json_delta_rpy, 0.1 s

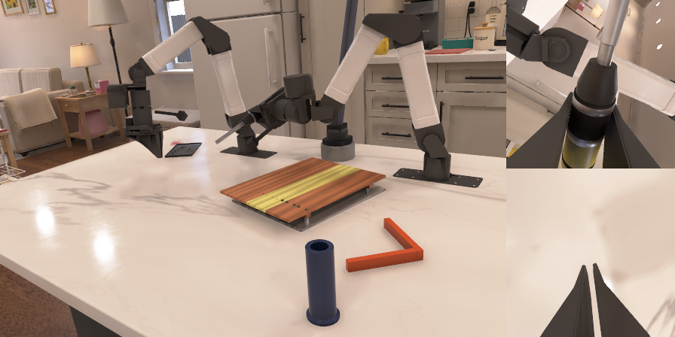R 317 -432 57, 15 6 -99, 86 49 16, 7. L 162 -176 156, -40 -91 -4, 33 -19 92, 32. Camera 1110 585 411, -73 -60 -32, -61 79 -10

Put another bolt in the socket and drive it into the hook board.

{"right": {"position": {"x": -16.0, "y": -18.0, "z": -0.8}, "rotation": {"roll": -0.5, "pitch": 0.7, "yaw": -3.5}}, "left": {"position": {"x": -0.7, "y": -0.3, "z": -0.1}, "grip": 0.35}}
